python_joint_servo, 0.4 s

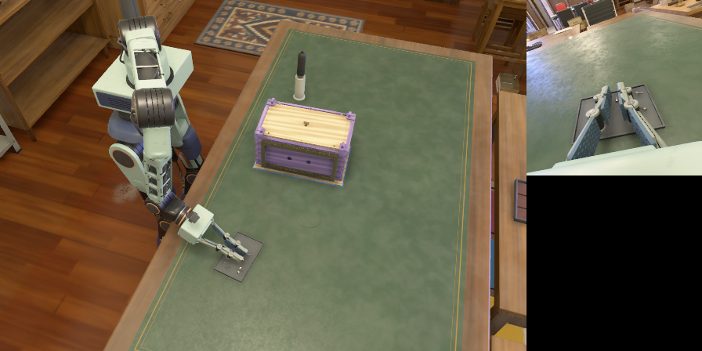R joints 55 79 -8 106 131 78 2, 448 -369 800, 92 -14 -38, -15 -99 0, 14. Torso joints 446. Base. Camera 738 -1001 2000, -20 60 -77, 95 31 -1
arm.servo_j([0.962, 1.387, -0.146, 1.844, 2.291, 1.354, 0.030])
arm.gripper.move(0.014)
torso.move(0.446)
base.move(0.000, 0.000, 0.000)

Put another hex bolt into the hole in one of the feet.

arm.servo_j([0.961, 1.395, -0.143, 1.835, 2.296, 1.349, 0.029])
